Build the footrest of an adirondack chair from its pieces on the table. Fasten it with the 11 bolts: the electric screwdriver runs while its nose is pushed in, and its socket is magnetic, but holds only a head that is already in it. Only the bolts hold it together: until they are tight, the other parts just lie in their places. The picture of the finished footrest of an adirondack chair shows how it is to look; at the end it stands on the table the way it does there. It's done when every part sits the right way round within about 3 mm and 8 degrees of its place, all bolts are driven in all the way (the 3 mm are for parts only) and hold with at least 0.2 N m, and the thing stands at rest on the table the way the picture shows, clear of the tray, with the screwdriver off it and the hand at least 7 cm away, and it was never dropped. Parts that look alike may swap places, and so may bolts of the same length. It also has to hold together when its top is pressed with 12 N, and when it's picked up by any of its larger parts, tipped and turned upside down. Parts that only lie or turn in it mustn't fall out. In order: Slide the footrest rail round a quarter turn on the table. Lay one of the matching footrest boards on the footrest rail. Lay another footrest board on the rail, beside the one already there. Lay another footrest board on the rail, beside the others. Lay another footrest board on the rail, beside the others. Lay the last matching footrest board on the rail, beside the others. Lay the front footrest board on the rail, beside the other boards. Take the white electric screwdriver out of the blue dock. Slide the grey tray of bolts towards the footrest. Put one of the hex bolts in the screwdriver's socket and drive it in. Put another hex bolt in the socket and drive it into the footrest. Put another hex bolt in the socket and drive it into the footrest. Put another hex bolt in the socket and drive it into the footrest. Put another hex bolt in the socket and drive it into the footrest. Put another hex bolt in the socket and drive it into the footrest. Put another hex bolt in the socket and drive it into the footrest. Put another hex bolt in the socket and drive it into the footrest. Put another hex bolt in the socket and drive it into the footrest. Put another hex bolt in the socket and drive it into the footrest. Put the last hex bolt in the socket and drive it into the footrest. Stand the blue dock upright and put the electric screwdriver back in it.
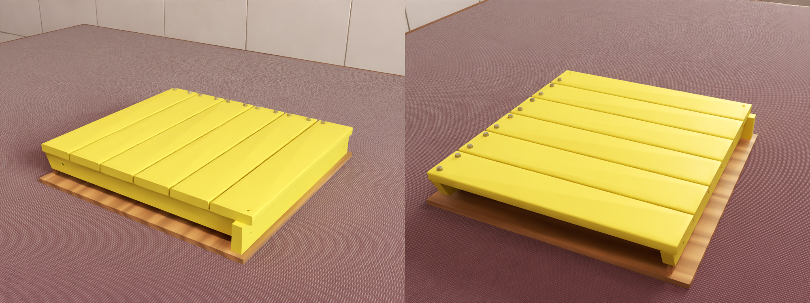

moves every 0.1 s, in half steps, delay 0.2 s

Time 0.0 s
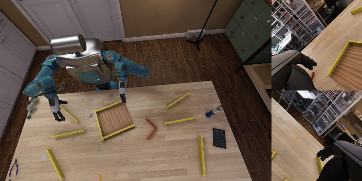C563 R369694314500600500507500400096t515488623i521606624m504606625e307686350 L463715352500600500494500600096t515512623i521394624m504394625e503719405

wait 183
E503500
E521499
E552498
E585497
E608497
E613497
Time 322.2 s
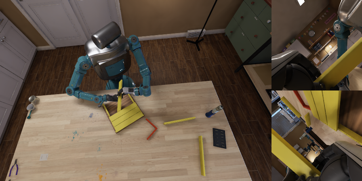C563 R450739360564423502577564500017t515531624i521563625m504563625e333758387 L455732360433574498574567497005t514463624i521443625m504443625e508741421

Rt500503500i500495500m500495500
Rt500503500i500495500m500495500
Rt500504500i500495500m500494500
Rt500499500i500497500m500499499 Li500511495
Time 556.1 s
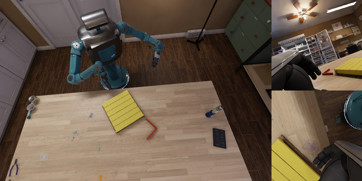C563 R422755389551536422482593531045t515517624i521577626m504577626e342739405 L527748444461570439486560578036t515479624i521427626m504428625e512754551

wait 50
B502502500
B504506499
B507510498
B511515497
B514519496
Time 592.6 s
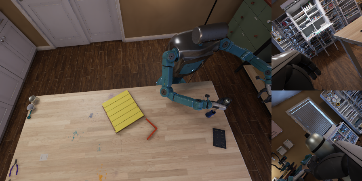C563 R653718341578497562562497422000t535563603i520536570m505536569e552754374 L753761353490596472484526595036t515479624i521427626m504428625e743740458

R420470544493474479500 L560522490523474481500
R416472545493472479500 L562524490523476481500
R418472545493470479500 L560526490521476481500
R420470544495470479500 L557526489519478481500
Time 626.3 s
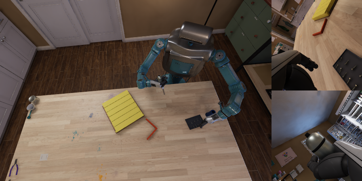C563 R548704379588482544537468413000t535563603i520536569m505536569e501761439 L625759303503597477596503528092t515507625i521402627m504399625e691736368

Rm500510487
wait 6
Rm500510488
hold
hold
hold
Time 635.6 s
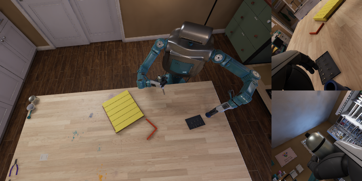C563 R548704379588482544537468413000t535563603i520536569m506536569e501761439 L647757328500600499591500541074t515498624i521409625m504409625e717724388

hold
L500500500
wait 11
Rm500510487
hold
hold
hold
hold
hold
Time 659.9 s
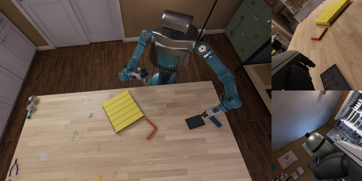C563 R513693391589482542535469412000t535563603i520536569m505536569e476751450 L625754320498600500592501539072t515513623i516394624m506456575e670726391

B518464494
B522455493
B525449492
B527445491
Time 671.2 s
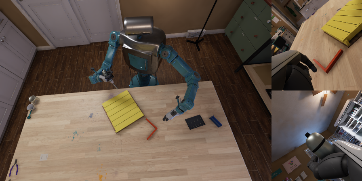C563 R450700392585474546536463414000t535563603i520537570m505536569e413756454 L553756316499600499580501560032t516485610i516420613m506456575e608722393

R576544497496480484500 L556510517500446500500t501490499i501510499
R570538497496482486500 L558512515500444500500i501512500
R558530497496486490500e542504482 L558514515500444500500i501505500
R544522496496488492500e522500486 L558512515498444498500t500496500i500505500
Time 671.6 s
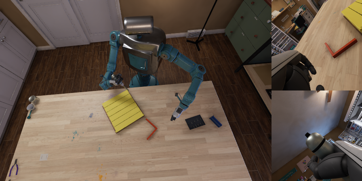C563 R465709392573465558542457420000t535563603i520537570m505536569e427759451 L565757320499600498550502586013t517473606i517432608m506456575e615721404

R528514498496492494500e506496490 L558510515498442498500t500502500i500502499
R516508500 L558508515500442498500t500502499i501506498m500500498
L556508517500444500500t500497498i501509497m500500497
L556510515500444500500t501493497i502510496m500500497
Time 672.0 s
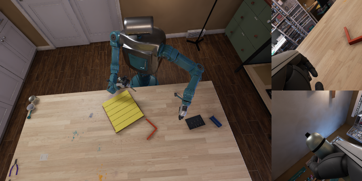C563 R473714391566461564545452425000t535563603i520537569m505536569e430759448 L578760322500600496511503599008t517470606i518438607m506457574e615728411

L556512515500444498500t501492497m500500497
L556512515500444498500t500501502i499494503m500500502
R500498500 L554512515500444498500t499502502m500500502
L554512515500444498500t500502503m500500502
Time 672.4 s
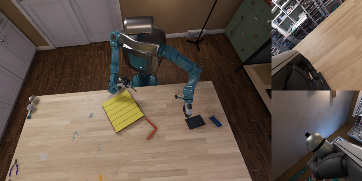C563 R473714391566462564545452425000t535563603i520537569m505536569e430759449 L590762326502600497470504595000t518464603i520448604m506457570e614733414

L554512515500444498500t500500501m500500502
R500498500498498500500m500510487 L556512517500444500500
L560510515498444500500e496502494
R500498500500500500500 L560510515498444498500
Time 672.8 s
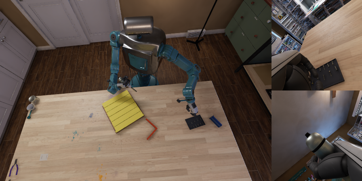C563 R473714391566462564545452425000t535563603i520537569m505536569e430759448 L601764329503600497435504576002t518466606i518440608m506457574e612735414

Ri502508488 L558508515500446498500
R500500502 L552508513500452498500
L542508510500458498500
L532506510500468498500
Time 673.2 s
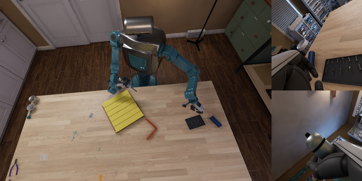C563 R473714391566461564545452425000t535563603i520537569m505536569e430759448 L614766332504600498410504544002t518466606i518440608m506457574e611736412

L522502506500478500500
L514502504500488500500
Ri501508488
hold
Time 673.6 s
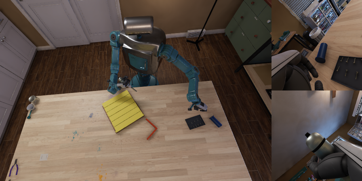C563 R473714391566461564545452425000t535563603i520537569m505536569e430759449 L620767333505600499403505524002t518466606i518440608m506457574e610736410

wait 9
Rm501510488
hold
hold
hold
hold
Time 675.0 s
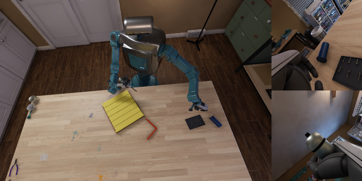C563 R473714391566461564545452425000t535563603i520537569m506536569e430759448 L620767334505600499403505524002t518466606i518440608m506457574e610736410

hold
hold
hold
hold
Rm500510488
hold
hold
hold
hold
hold
hold
hold
hold
Rm500510488
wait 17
Ri501508487m499510488
hold
hold
hold
Rm501510488
hold
hold
hold
hold
Ri502509488
hold
hold
hold
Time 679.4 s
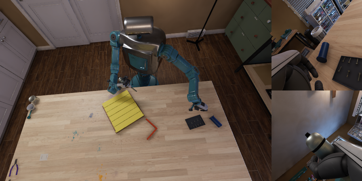C563 R473714391566461564545452425000t535563603i520536569m505536569e430759448 L620767334505600499403505524002t518466606i518440608m506457574e610736410

hold
hold
hold
hold
Ri501509488
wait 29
Ri502509489
hold
hold
hold
hold
hold
hold
L498504498500498500500
L494512490500494502500
L490520480502488504500e490494472
L488526470502484504500
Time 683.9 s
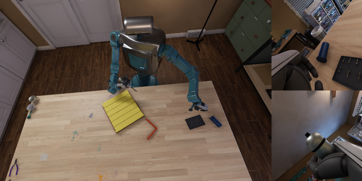C563 R473714391566461564545452425000t535563603i520537569m505536569e430759448 L620768333505600499403505523002t518466606i518440608m506457574e609736409

Ri501508488 L488528466500480502500e482488454
L492524466500478500500e480484454
L500516470498476498500e482482456
L504510476498480496500e484484464
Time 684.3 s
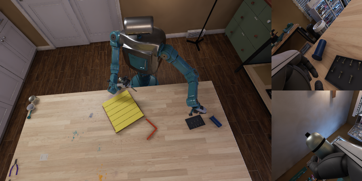C563 R473714391566461564545452425000t535563603i520537569m505536569e430759448 L617774327503600501401503510002t518466606i518440608m506457574e606734399

L506504484498486496500
L506500492498492498500e496492488
hold
hold
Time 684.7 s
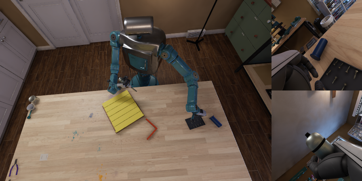C563 R473714391566461564545452425000t535563603i520537569m505536569e430759448 L619775322505600500400505497002t518466606i518440608m506457574e603732394

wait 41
Ri501508487
hold
hold
hold
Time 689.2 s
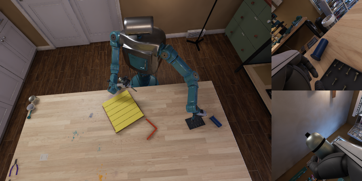C563 R473714391566461564545452425000t535563603i520536569m505536569e430759448 L619775322505600500400505497002t518466606i518440608m506457574e604731394

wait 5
Ri502509488
hold
L500502500
L502508498
L504516494500498500500
L506528492
L506536492500498502500
Rm499510488 L506540492
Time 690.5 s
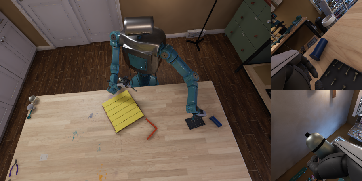C563 R473714391566461564545452425000t535563603i520536569m505536569e430759448 L619778322505600500400505496002t518466606i518440608m506457574e602732393

L506538492
Ri501509488m500510488 L504530494
L502522498
L502512500
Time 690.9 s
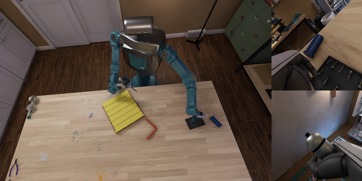C563 R473714391566461564545452425000t535563603i520536569m505536569e430759448 L621786320504600500400504495002t518466606i518440608m506457574e599735392

L500506500
hold
L500502500
hold
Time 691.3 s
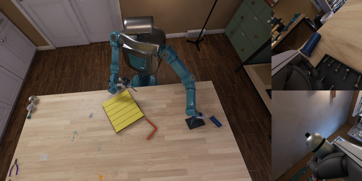C563 R473714391566461564545452425000t535563603i520536569m505536569e430759448 L621788320504600500400504495002t518466606i518440608m506457574e598736392

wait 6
Rm501510488 L500504500
L500508500
L500510500
L500510500
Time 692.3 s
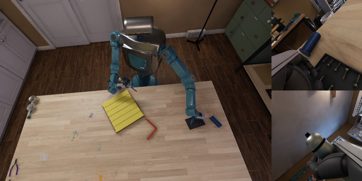C563 R473714391566461564545452425000t535563603i520537569m506536569e430759448 L621789320504600500400504495002t518466606i518440608m506457574e598736392

L500510502
L500512502
Rm500510488 L500514502
L500500500
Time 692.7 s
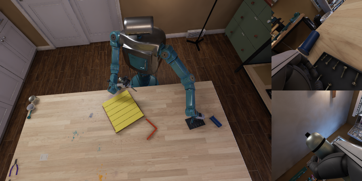C563 R473714392566461564545452425000t535563603i520537569m506536569e430759448 L621791320504600500400504495002t518466606i518440607m506457574e598737392

L500500500
Lt500501502
Lt500501501
hold
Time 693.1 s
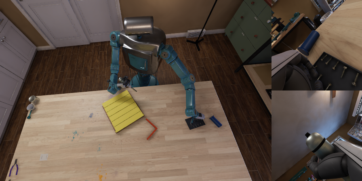C563 R473714391566461564545452425000t535563603i520537569m506536569e430759448 L621791320504600500400504495002t518466606i518440608m506457574e598737392

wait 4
Lt499502501
Lt500499501i500503500
L500504500t500499500i500501500
Lt500497498i500503498m500500498
Ri502509489 L500506502t501495498i501504498m500500497
L500506500m500500497
Lt500498500m500500497
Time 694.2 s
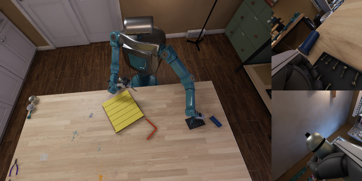C563 R473714391566461564545452425000t535563603i520537569m506536569e430759448 L621791320504600500400504495000t518464605i519442607m506457573e598737392

L500506500t500499500m500500497
Lt500499500i500501500m500500497
Lt500499500i500502500m500500497
L500506500t500499500m500500497
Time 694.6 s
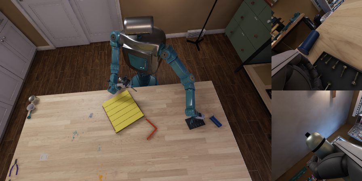C563 R473714392566461564545452425000t535563603i520537569m506536569e430759448 L621791320504600500400504495000t518460604i519445605m506457569e598737392

Lm500500497
Lm500500497
L498508500i500501501m500499498
Lt500500501
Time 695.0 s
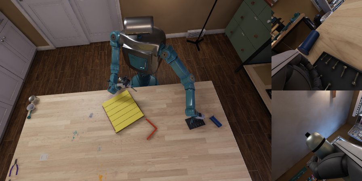C563 R473714392566461564545452425000t535563603i520537569m506536569e430759448 L621791320505600500400505495000t518460604i519446605m506457565e597737392

Ri501508488 Lt500499500m500499500
Lt500498500i500502500m500499500
Lm500499499
hold
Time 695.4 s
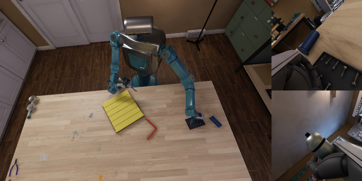C563 R473714392566461564545452425000t535563603i520537569m506536569e430759448 L621791320505600500400505495000t518460604i519446606m506456564e597737392

L500506500
hold
hold
Lt500498499
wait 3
Rm499510488
hold
Rm500510488 Le458548506
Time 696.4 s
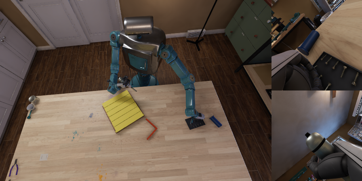C563 R473714392566461564545452425000t535563603i520537569m505536569e430759448 L621791320505600500400505495000t518460605i519446606m506455563e597737392

hold
L500508506t500497499i500503499
L500508502500500500500t500498500i500501500
Lm500501501
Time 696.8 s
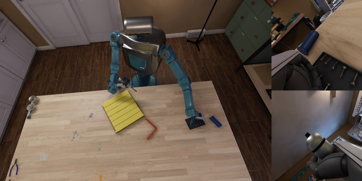C563 R473714391566461564545452425000t535563603i520537569m505536569e430759448 L621791320504600500400504495000t518460605i519446606m506455563e592743392

Lm500501502
Lt500499500m500501503
hold
hold
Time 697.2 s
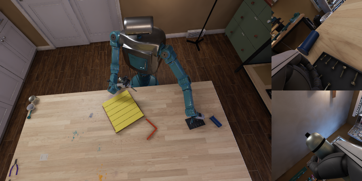C563 R473714392566461564545452425000t535563603i520537569m505536569e430759448 L621791320504600499400504495000t518460605i519446606m506456565e592743392

hold
hold
hold
hold
hold
Rm501510488
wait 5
Rm500510488
hold
hold
hold
R504502498 L500504502
R506506498e494498500 L502500502
R510510498 L502494502
R512514496e494496498 L502484502
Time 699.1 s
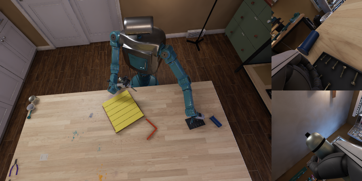C563 R474714391566461564545452425000t535563603i520537569m506536569e430759448 L621791320504600499400504495000t518460605i519446606m506456566e593743392

R514516496 L500472502t500498499i500502500
R514518496e494494496 L496462502500502500500
R512514498 L486458504496506502500t500497499i500503499m500499499
R508510498e492496496 L474458510494510506500m500499498
